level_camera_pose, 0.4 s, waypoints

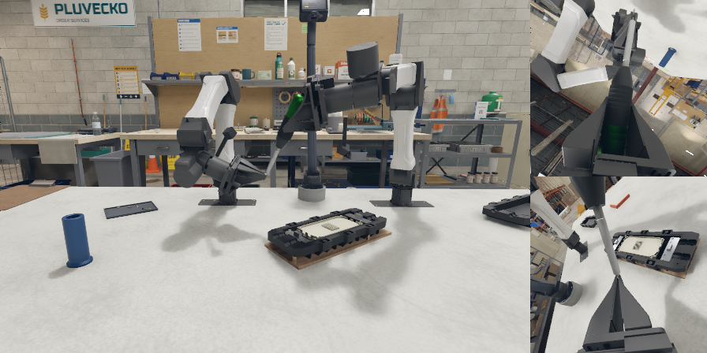R -7 163 735, 91 42 -7, -23 35 -91, 2. L 55 33 675, -95 17 25, -19 33 -93, 35. Camera 312, 0 22 98, 100 0 0
R498541434591542493477535409002 L514508419405517525481533407035

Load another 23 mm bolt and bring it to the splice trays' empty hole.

R498540433592539492477536410000 L514508419405516525481532407025
